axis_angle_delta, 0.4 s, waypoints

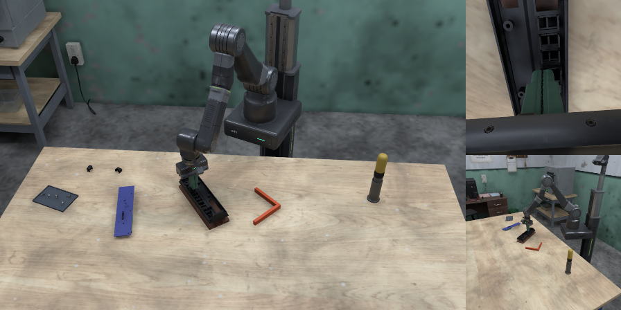R 552 -46 60, -2 1 -100, 84 -54 -2, 1. Base. Camera 1696 740 1344, -68 -37 -64, -46 89 -2

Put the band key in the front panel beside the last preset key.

position: 0.0 0.0 -0.7; gripper: 0.0
